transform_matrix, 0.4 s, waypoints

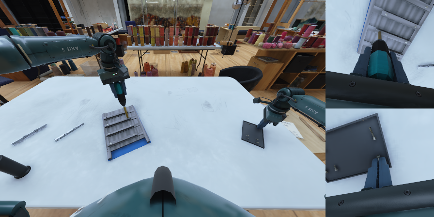R 490 -534 19, -1 0 -100, 82 -57 -1, 2. L 545 203 198, 0 0 -100, -57 82 0, 33. Base. Head 0 42. Camera 113 0 490, 74 0 -67, 0 -100 0
right matrix: 0.569 0.822 -0.008 0.490 0.822 -0.569 0.002 -0.534 -0.003 -0.008 -1.000 0.019; gripper: 0.002
left matrix: -0.824 -0.566 0.001 0.545 -0.566 0.824 0.002 0.203 -0.002 0.001 -1.000 0.198; gripper: 0.033
base: 0.000 0.000 0.000
head: 0.001 0.732

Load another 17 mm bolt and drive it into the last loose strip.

right matrix: 0.512 0.859 -0.006 0.489 0.847 -0.504 0.170 -0.469 0.143 -0.092 -0.985 0.054; gripper: 0.000
left matrix: -0.824 -0.567 -0.005 0.545 -0.567 0.824 -0.001 0.203 0.005 0.002 -1.000 0.193; gripper: 0.000
